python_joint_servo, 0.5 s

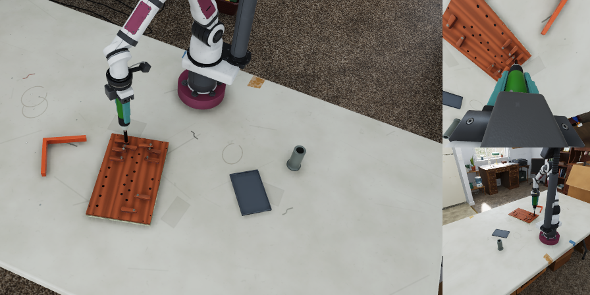R joints 21 17 113 -16 58 -2, 327 -123 166, 0 -1 -100, -56 -83 0, 34. Camera 1062 356 1255, -56 -13 -82, -37 92 11
arm.servo_j([0.358, 0.299, 1.977, -0.274, 1.010, -0.029])
arm.gripper.move(0.034)

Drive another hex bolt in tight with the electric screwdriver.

arm.servo_j([0.229, 0.349, 1.914, -0.447, 1.096, 0.165])
arm.gripper.move(0.000)
